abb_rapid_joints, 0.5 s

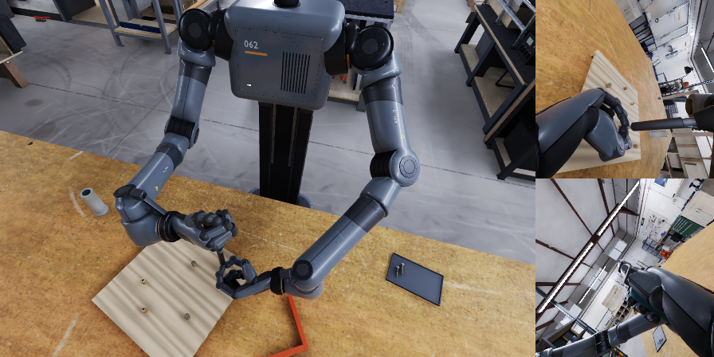R joints 23 13 -6 89 119 -78 18, 509 10 1101, -67 71 23, 74 65 14, 0, tips 69 94 79, 24 43 83, 6 39 78, -12 32 71. L joints 37 33 -50 70 134 -47 19, 545 -32 876, -44 -90 4, -78 41 47, 0, tips 18 -39 107, 24 -52 109, 6 -44 70, -13 -41 62. Torso joints 705. Base. Camera 780 136 1542, -63 -15 -76, -25 97 2
T_ROB_R: MoveAbsJ [22.9,13.1,-6.2,88.7,118.8,-77.6,18.1], vmax, fine, tool0;
T_ROB_R: g_MoveTo 0.0;
T_ROB_R: Set_thumb [68.6,94.0,78.8];
T_ROB_R: Set_index [24.3,43.0,83.2];
T_ROB_R: Set_middle [5.6,38.6,78.2];
T_ROB_R: Set_ring [-12.3,32.3,70.5];
T_ROB_L: MoveAbsJ [36.8,32.9,-50.4,69.6,134.1,-46.6,18.6], vmax, fine, tool0;
T_ROB_L: g_MoveTo 0.0;
T_ROB_L: Set_thumb [17.5,-38.7,107.1];
T_ROB_L: Set_index [24.4,-52.0,109.1];
T_ROB_L: Set_middle [5.6,-43.8,69.9];
T_ROB_L: Set_ring [-13.3,-41.0,61.9];
Set_torso [705.3];
Set_base [0.0,0.0,0.0];

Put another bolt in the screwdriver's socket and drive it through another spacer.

T_ROB_R: MoveAbsJ [23.0,13.3,-6.3,89.0,118.6,-77.5,18.1], vmax, fine, tool0;
T_ROB_R: Set_thumb [66.3,95.4,79.4];
T_ROB_R: Set_index [24.3,42.6,77.8];
T_ROB_R: Set_middle [5.6,39.7,73.3];
T_ROB_R: Set_ring [-12.3,34.8,65.2];
T_ROB_L: MoveAbsJ [36.7,33.0,-50.3,69.7,134.1,-46.8,18.6], vmax, fine, tool0;
T_ROB_L: Set_thumb [18.5,-42.1,105.8];
T_ROB_L: Set_index [24.4,-48.9,106.9];
T_ROB_L: Set_middle [5.6,-43.8,70.0];
T_ROB_L: Set_ring [-13.3,-41.0,61.7];
